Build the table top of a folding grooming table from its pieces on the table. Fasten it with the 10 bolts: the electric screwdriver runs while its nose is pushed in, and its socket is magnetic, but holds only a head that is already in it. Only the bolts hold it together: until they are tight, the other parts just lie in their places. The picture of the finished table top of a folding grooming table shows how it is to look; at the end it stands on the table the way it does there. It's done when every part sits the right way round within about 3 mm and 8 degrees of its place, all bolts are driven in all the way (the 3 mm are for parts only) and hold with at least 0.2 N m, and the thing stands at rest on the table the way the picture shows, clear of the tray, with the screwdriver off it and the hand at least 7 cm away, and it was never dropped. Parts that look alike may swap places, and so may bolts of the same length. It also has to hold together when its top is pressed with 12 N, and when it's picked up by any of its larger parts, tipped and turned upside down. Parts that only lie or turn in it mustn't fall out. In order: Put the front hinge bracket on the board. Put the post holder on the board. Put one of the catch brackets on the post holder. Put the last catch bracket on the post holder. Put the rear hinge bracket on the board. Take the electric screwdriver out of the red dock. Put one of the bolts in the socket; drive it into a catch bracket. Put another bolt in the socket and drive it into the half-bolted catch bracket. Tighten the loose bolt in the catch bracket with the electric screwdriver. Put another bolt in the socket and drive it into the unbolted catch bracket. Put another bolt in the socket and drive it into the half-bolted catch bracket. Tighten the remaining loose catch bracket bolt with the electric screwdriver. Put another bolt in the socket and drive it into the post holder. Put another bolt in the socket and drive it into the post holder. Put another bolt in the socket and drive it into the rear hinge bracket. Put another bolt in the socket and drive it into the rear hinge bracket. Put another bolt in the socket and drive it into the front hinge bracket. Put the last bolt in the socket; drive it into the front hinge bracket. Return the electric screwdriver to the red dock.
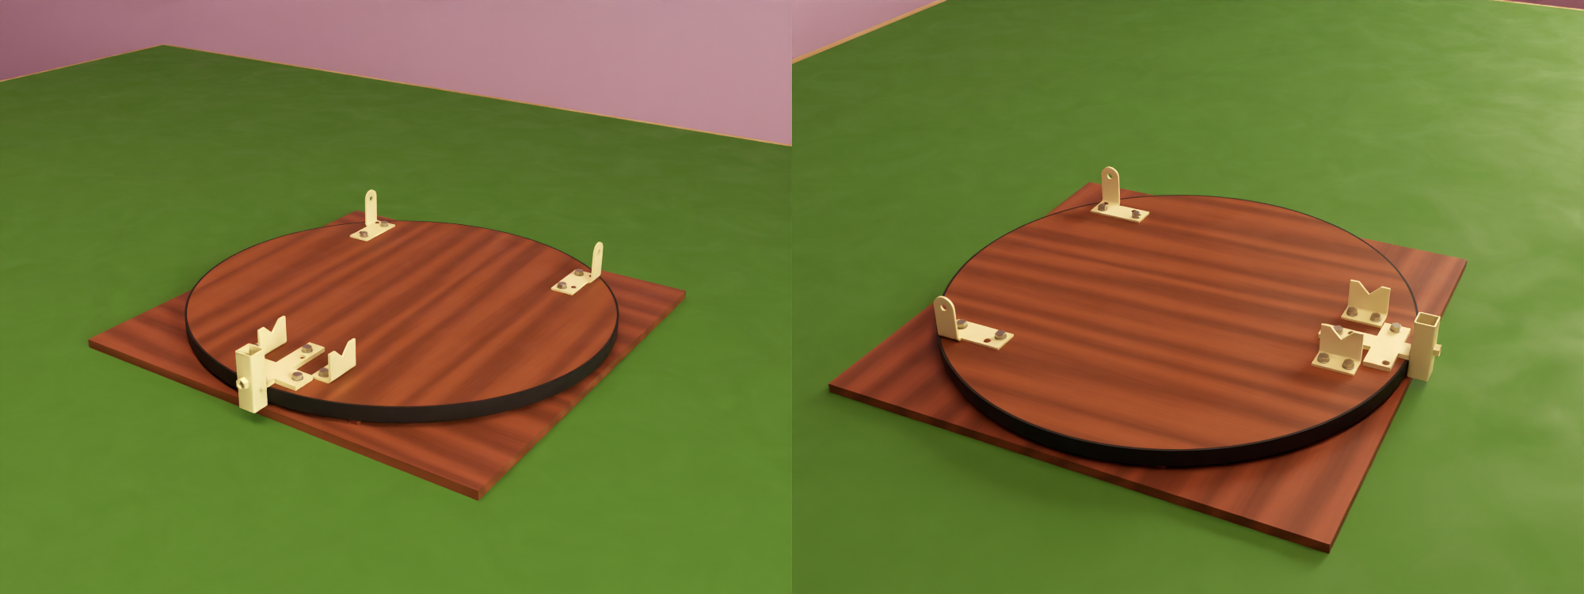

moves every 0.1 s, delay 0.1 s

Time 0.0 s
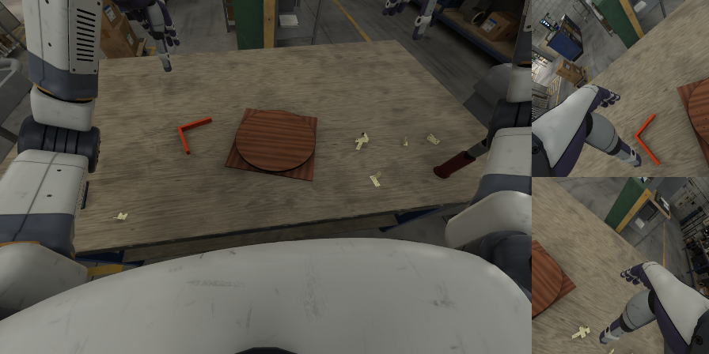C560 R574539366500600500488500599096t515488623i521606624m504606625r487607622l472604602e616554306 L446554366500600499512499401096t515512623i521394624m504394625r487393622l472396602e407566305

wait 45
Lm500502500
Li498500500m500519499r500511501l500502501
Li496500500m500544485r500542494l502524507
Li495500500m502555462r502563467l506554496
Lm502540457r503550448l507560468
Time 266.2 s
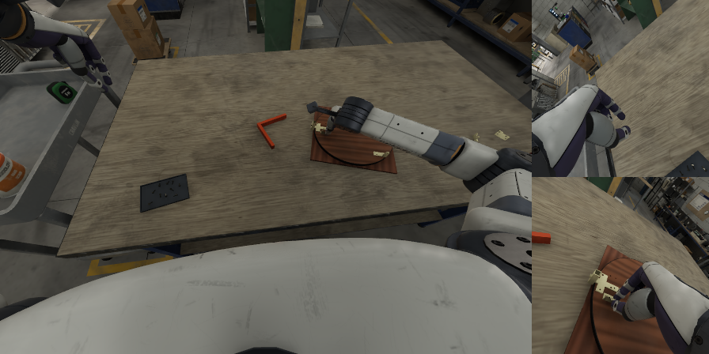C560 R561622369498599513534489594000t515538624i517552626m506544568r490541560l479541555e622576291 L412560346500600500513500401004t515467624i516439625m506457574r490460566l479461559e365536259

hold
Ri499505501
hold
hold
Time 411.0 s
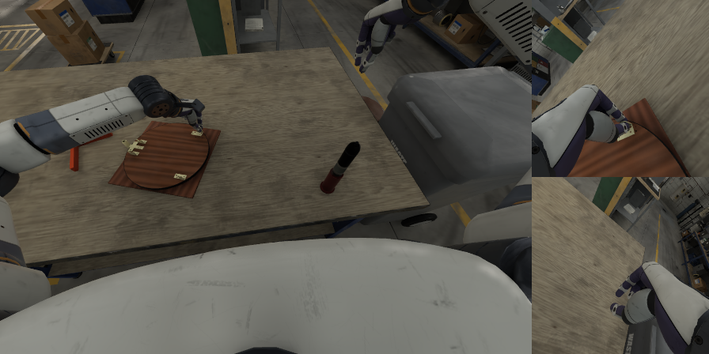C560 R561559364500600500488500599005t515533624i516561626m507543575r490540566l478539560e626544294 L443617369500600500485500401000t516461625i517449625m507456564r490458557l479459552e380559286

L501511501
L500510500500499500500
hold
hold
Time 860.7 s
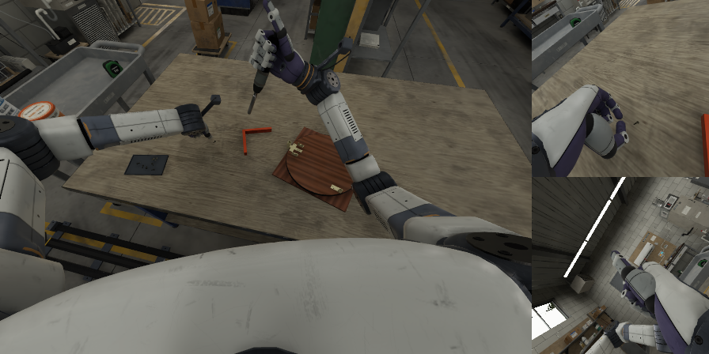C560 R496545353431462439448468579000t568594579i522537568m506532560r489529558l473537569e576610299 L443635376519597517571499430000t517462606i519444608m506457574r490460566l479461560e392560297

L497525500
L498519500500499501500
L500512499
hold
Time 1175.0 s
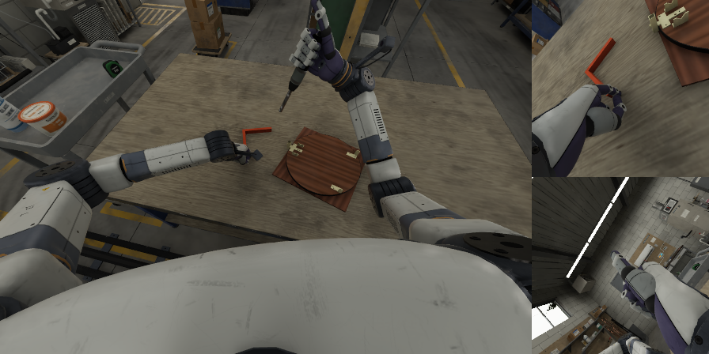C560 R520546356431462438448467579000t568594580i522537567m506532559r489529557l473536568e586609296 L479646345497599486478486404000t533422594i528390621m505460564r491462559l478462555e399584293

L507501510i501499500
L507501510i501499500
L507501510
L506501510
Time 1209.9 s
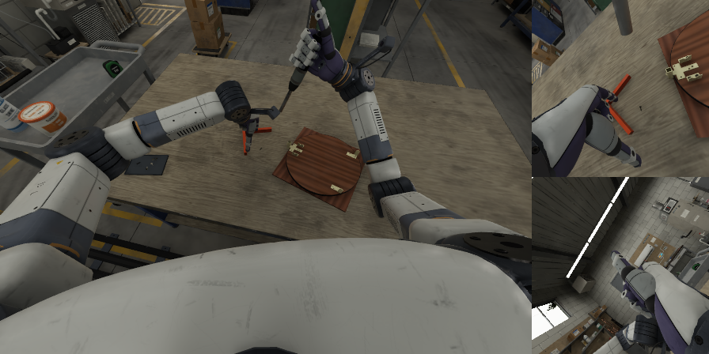C560 R520546356431462438448467579000t568594580i522537567m506532559r489529557l473536568e586609296 L490624362497599486478485404072t515512623i515395624m506457574r490460565l479461559e412574305

Lt500493501
Lt500493501i500508501
Lt500494500i500505500
Lt500495500i500505499
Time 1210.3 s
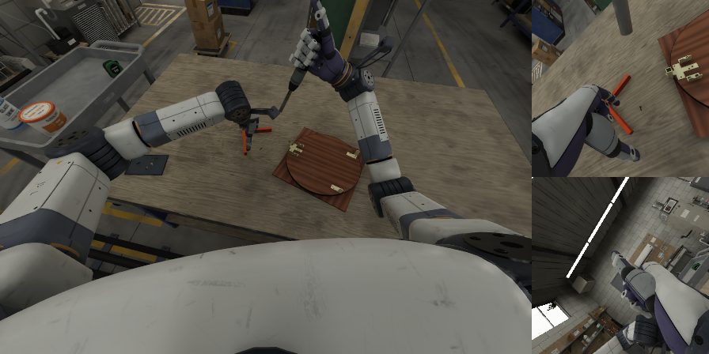C560 R520546356431462438448467579000t568594580i522537567m506532559r489529557l473536568e586609296 L490624362497599486478485404058t515504624i515406626m506457574r490460566l479461560e412574305

Lt500496500i500504497
Lt500495499i500505492
Lt500495497i500505492
Lt500495494i500504492
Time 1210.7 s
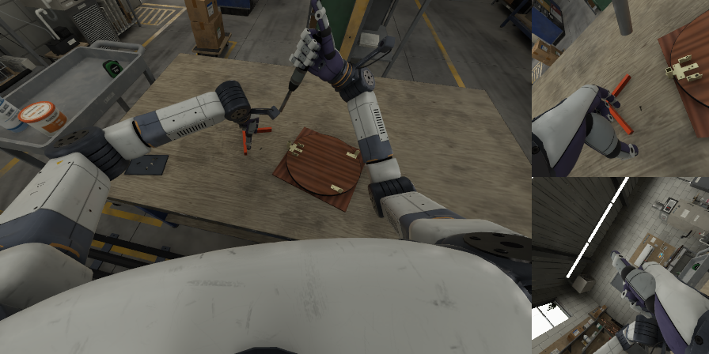C560 R520546356431462438448467579000t568594580i522537567m506532559r489529557l473536568e586609296 L490624362497599486478485404050t515499624i516412623m506457574r490460566l479461560e412574305

Lt500496493i500504492
Lt500497494i500504493
Lt499495491i500505494
Lt500495492i501505497
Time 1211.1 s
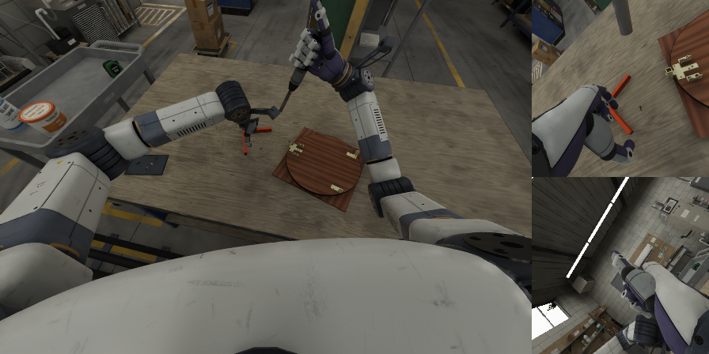C560 R520546356431462438448467579000t568594580i522537567m506532559r489529557l473536568e586609296 L490624362497599486478485404039t516492617i516420611m506457574r490460566l479461560e412574305

Lt501495493i501505499
Lt501495496i501505500
Lt501495497i501505500
Lt500495499i500505500
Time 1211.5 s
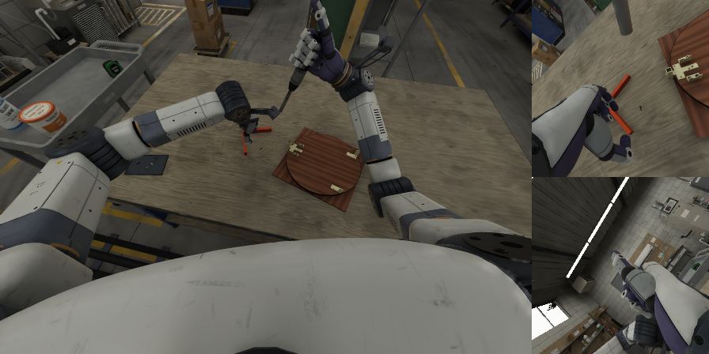C560 R520546356431462438448467579000t568594580i522537567m506532559r489529557l473536568e586609296 L490624362497599486478485404029t516485608i517426608m506457574r490460566l479461560e412574305

Lt500494499i500505500
Li500505500
Lt501497500i501505500
Lt501498500i501505500
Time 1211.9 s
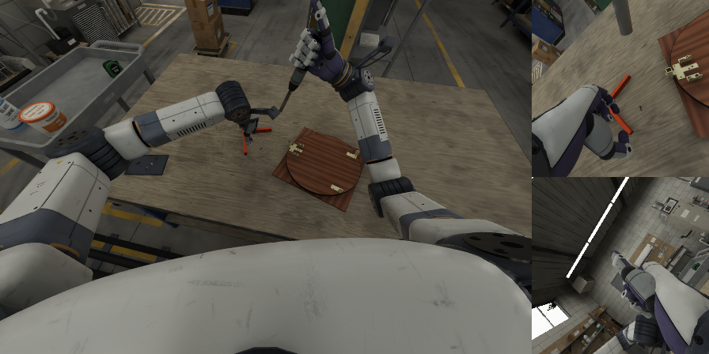C560 R520546356431462438448467579000t568594580i522537567m506532559r489529557l473536568e586609296 L490624362497599486478485404019t516478606i517432608m506457574r490460566l479461560e412574305

Lt501497500i501505500
Lt500496500i500505500
Lt500496500i500505500
Lt500495500i500505500
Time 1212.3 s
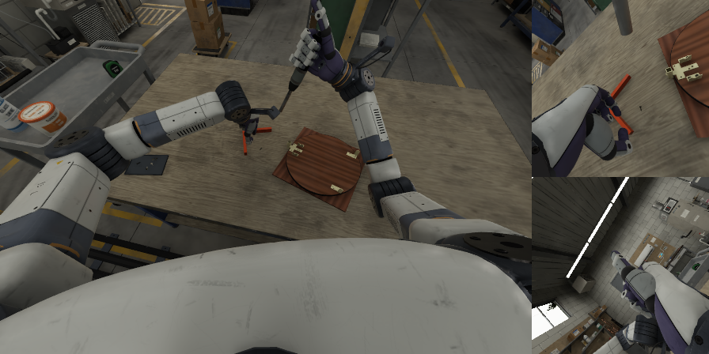C560 R520546356431462438448467579000t568594580i522537567m506532559r489529557l473536568e586609296 L490624362497599486478485404012t517474606i518438608m506457574r490460566l479461560e412574305

Lt501496500
Lt500496500
Lt500496500
Lt500496500
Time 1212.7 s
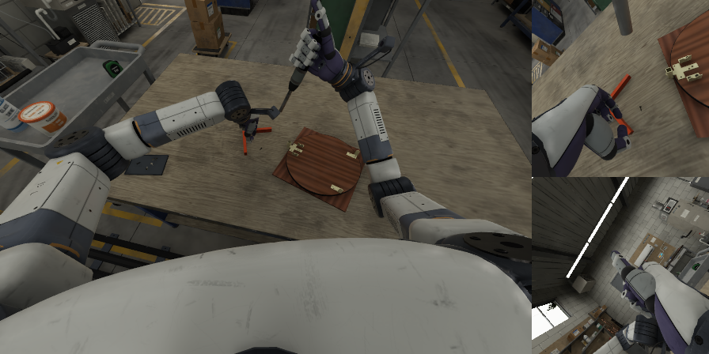C560 R520546356431462438448467579000t568594580i522537567m506532559r489529557l473536568e586609296 L490624362497599486478485404004t517469607i518443608m506457574r490460566l479461560e412574305

Lt500496500
Lt500496500
Lt501499498i501503498l500500499
Lt501495496i502508496m500500497r500500497l500500498
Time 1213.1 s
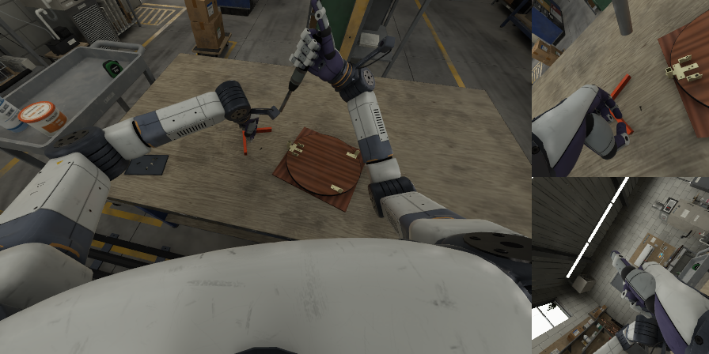C560 R520546356431462438448467579000t568594580i522537567m506532559r489529557l473536568e586609296 L490624362497599486478485404000t517464607i518443608m506457574r490460566l479461560e412574305

Lt501491494i502511494l501500497
Li501508496m500500497r500500497
Lt500502503i499494503m500500502r500500502l500500502
Li499494503r500500502l500500502
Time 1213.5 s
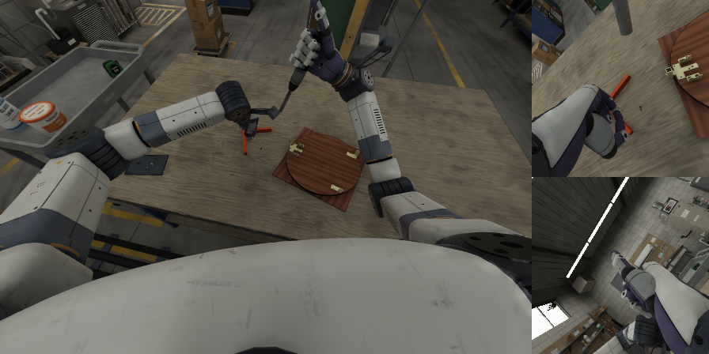C560 R520546356431462438448467579000t568594580i522537567m506532559r489529557l473536568e586609296 L490624362497599486478485404000t518461604i520449605m506457571r490460563l479461557e412574305

Lr500500502
Lt499501501m500500501r500500501l500500501
hold
hold
hold
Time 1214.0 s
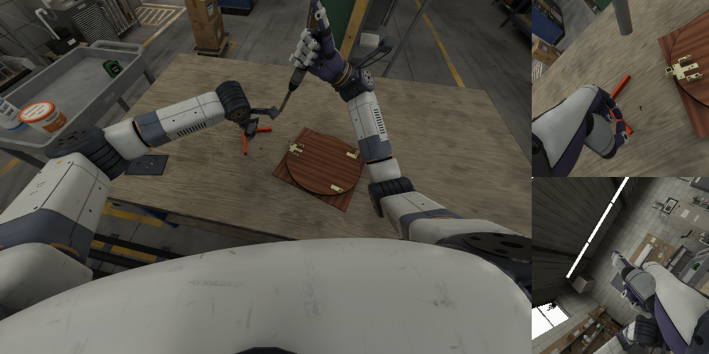C560 R520546356431462438448467579000t568594580i522537567m506532559r489529557l473536568e586609296 L490624362497599486478485404000t517463607i519444608m506457574r490460566l478461560e412574305

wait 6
R506499501 L502499504501496499500
R518499503 L507497513503489498500
R532499505e509497498 L513495522505481496500e520500508
R545500505e508498497 L518492531507474494500
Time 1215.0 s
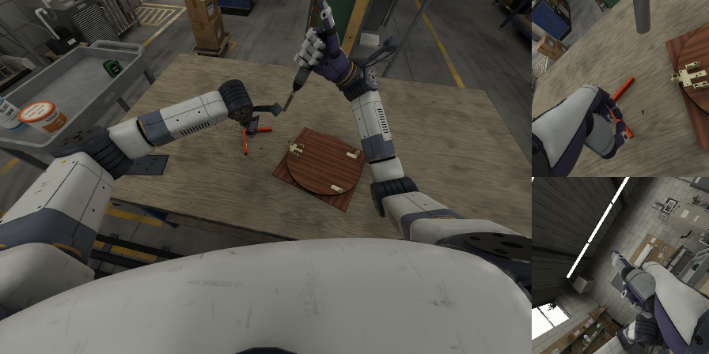C560 R525545357431462438448467579000t568594580i522537567m506532559r489529557l473536568e587609296 L492623366500599488488488401000t517463607i519444608m506457574r490460566l478461560e414575306

R551500505 L520491535508470493500
R552500506e512494500 L519492534507470492500
R552499506e509493503 L518493531507472493500
R548499507 L514494528507476494500
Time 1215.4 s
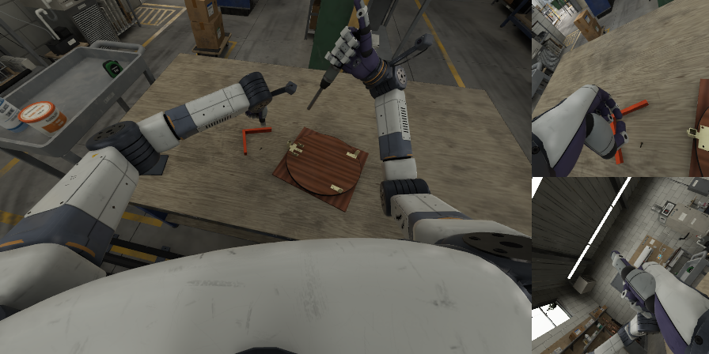C560 R545546359431462439448467579000t568594580i522537567m506532559r489529557l473536568e591607294 L500620380513599500527497404000t517463607i519444608m506457574r490460566l478461560e428575310

R544498506 L512494524506480495500
R540498504e508489506 L509495519504484496500e527493505
R534498502e502493506 L507496513503489498500
R526499502
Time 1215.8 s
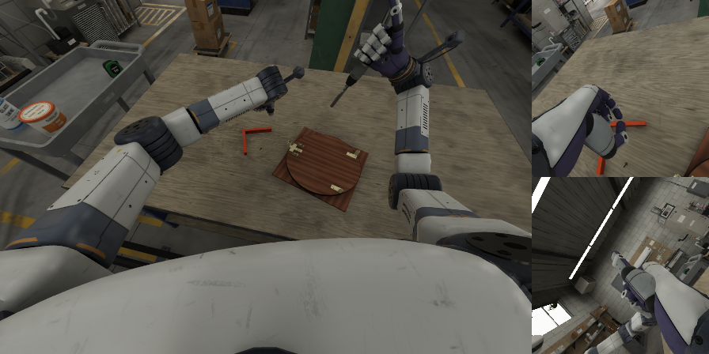C560 R563545361431462439448467579000t568594580i522537567m506532559r489529557l473536568e595603296 L505617390518598511552500414000t517463607i519444608m506457574r490460566l478461560e441574312

R517499502 L501500501501498500500
R508498500
hold
hold
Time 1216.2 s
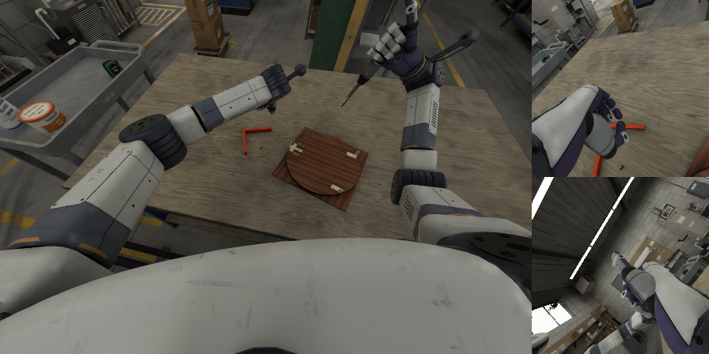C560 R570545362431462438448467579000t568594580i522537567m506532559r489529557l473536568e597601298 L506617391518598513555501416000t517463607i519444608m506457574r490460566l478461560e444573313

hold
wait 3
B498494507
B494482519
B488469533
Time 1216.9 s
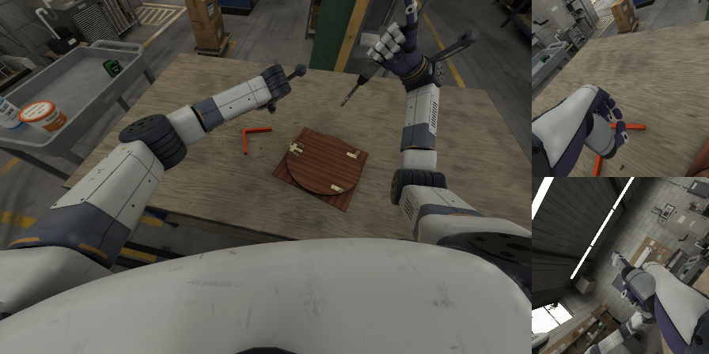C560 R570545362431462438448467579000t568594580i522537567m506532559r489529557l473536568e597601297 L506617391518598513554501416000t517463607i519444608m506457574r490460566l478461560e444573312

R504500499 B483458544
B479449554
B475445559
B472446560
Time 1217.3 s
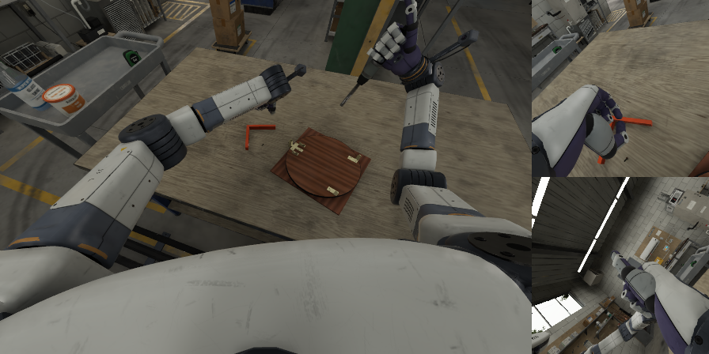C560 R570545362431462438448467579000t568594580i522537567m506532559r489529557l473536568e597601298 L506617391518598513554501416000t517463607i519444608m506457574r490460566l478461560e444573313

B471450557
B473458549
B478468539
B485480526
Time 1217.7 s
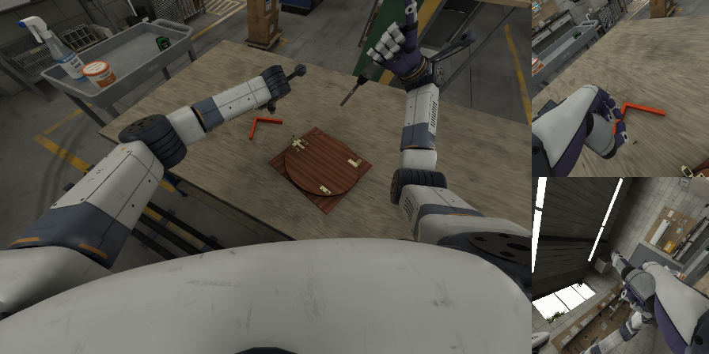C560 R570545362431462438448467578000t568594580i522537567m506532559r489529557l473536568e596601298 L506617391518598513554501416000t517463607i519444608m506457574r490460566l478461560e443573313

B493491513
hold
hold
hold
